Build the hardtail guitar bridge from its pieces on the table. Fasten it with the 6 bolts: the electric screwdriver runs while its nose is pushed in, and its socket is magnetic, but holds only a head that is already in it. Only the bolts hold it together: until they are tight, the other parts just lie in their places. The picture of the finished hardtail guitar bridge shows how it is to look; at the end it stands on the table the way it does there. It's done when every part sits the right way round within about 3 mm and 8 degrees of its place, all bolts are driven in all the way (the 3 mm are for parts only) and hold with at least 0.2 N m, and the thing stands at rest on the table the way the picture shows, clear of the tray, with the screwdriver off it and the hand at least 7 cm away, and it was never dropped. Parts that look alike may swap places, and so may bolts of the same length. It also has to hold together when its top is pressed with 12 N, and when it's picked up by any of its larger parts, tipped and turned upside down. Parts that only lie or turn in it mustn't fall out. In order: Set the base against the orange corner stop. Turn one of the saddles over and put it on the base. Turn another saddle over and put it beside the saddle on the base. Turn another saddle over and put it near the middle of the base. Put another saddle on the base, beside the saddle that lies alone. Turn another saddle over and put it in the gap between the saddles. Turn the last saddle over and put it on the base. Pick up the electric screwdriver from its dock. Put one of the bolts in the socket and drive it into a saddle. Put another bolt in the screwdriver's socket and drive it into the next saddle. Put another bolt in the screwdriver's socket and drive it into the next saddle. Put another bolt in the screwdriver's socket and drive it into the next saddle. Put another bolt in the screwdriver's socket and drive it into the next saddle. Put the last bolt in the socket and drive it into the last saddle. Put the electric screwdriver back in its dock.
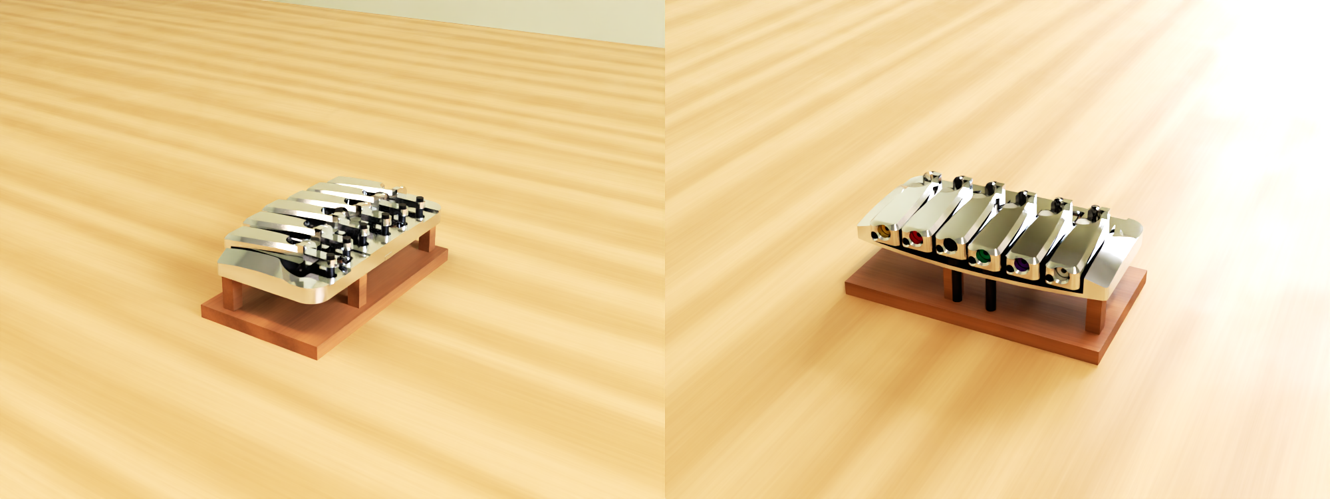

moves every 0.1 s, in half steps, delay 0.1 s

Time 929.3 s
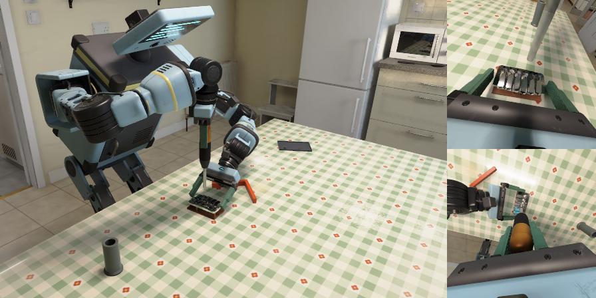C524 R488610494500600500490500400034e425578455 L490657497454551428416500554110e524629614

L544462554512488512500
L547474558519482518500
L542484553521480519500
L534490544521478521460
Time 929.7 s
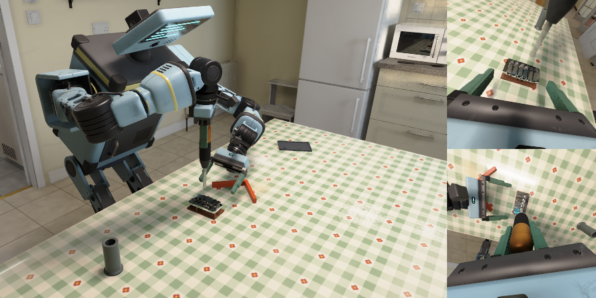C524 R488610494500600500490500400034e425578455 L499651507456554428411487544110e528623625

L532492538521478521460
R500498502e500492502 L531494536521478521460
R507498509e505484505 L529496534521476521460e508480531
R515496522e514476514 L527498533521476519460
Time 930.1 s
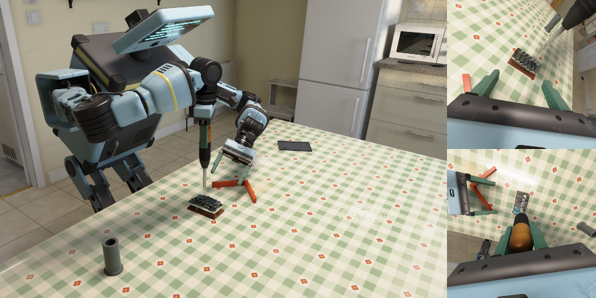C524 R488610495500600500490500400034e425576455 L507649516460558429409464522067e529618633

R523500537e524468525 L525502535521476519460e508490529
R533490548e529454532 L533488532517476520460
R532500552 L527502537521474521471
R531488548 L529488532519474520500
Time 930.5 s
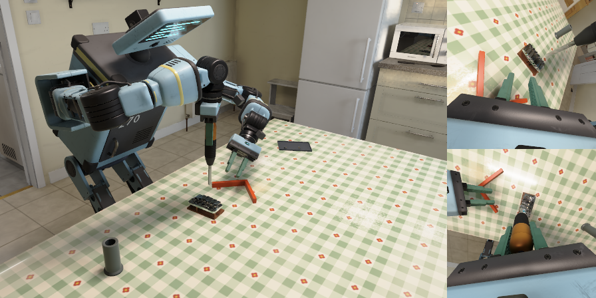C524 R494610503499600500490500400034e432570462 L512649523463562431413450502017e530615639

R521498535 L525496535519474520500
R513498520 L527494535517474520500
L527496535517474518500
L527496535517474518500
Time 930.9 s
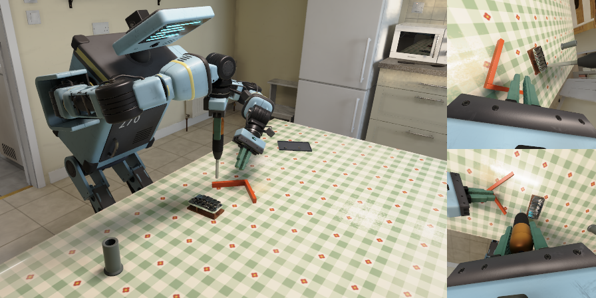C524 R498610509500600500490500400034e436569466 L519647532468567433425439475009e530612646

L529496532517472520500
L529496532517472520500
L527496535517472518500
L529494534517472518500
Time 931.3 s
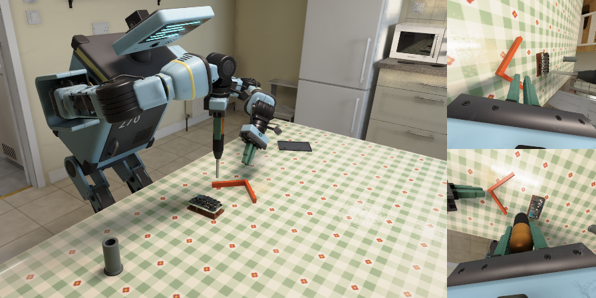C524 R498610509500600500490500400034e436569466 L525646539472571435442433453009e529608651

L531496532515472518500
L531496532515470518500
L529496534514470516500
L529496534514470516500
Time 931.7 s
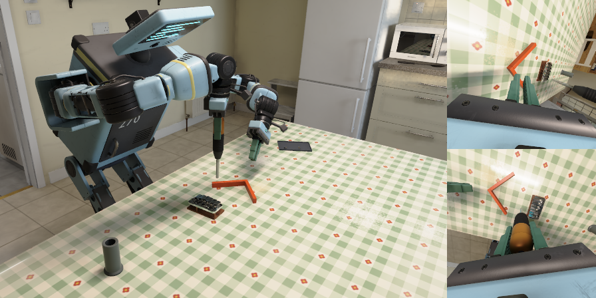C524 R498610509500600500490500400034e436569466 L531646545476574437462433437009e528605657

L531498532514470516500e497480521
L529500532513470518500
L527500535513470518500
L527500535512470516500
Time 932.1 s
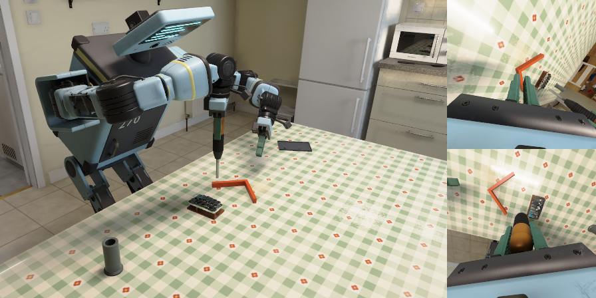C524 R498610509500600500490500400034e436570466 L538645554481577440490437423009e527602661

L527500535512468514500
L527500535512468514500
L527502535512468516500
L529504534510468517500
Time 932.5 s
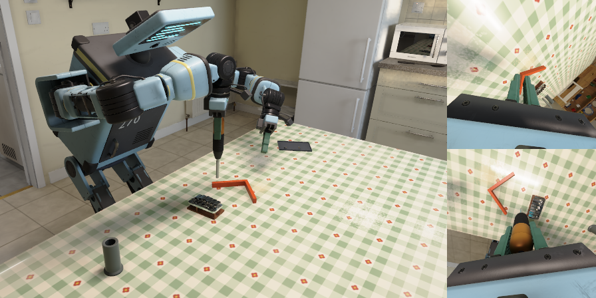C524 R498610509500600500490500400034e436570466 L543645560485580442512443418009e525600666

L529506532510468515500
L529508532510468515500
L527508533510466515500
L527510535510466515500
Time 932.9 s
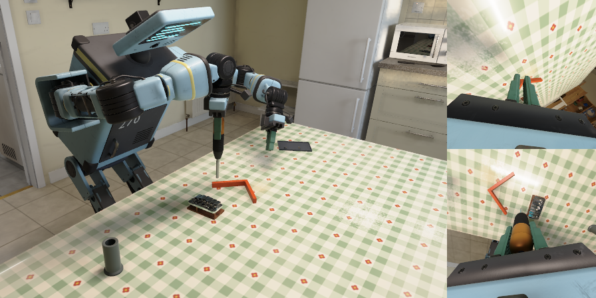C524 R498610509500600500490500400034e436570466 L549647569490583445542454422009e523599669

L529510534508468513500
L529510534508466513500
L527510533508466513500
L527510535508466513500
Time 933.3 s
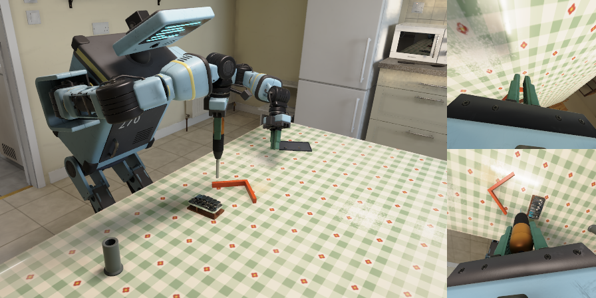C524 R498610509500600500490500400034e436570466 L555649575494585448563463432009e521598672

L529510534508466513500
L529508532508466513500
L529510534506464511500
L529510536506464511500
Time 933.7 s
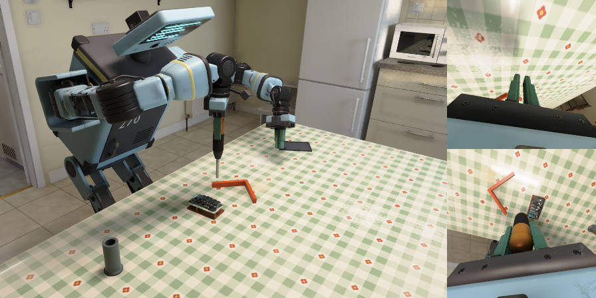C524 R498610509500600500490500400034e436570466 L561651583499588452581473449009e520597674

L529510536506466511500
L529510534506466511500
L529508534504464512500
L529508534503464510500
